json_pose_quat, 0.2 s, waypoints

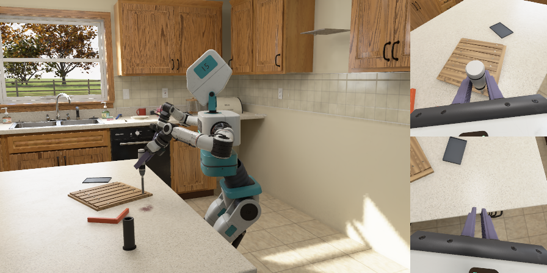R 419 -270 169, 41 0 -91, 0 -100 0, 14. L 474 242 169, 62 -33 -71, -47 -88 0, 32. Base. Camera 361 2025 594, -12 -98 -16, -99 12 -1
{"right": {"position": [0.419, -0.270, 0.169], "rotation": [0.001, 0.977, 0.000, 0.211], "gripper": 0.014}, "left": {"position": [0.474, 0.242, 0.169], "rotation": [0.094, 0.897, -0.223, 0.371], "gripper": 0.032}, "base": [0.000, 0.000, 0.000]}

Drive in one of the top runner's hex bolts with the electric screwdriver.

{"right": {"position": [0.418, -0.271, 0.169], "rotation": [0.001, 0.977, -0.004, 0.212]}, "left": {"position": [0.471, 0.242, 0.166], "gripper": 0.000}}
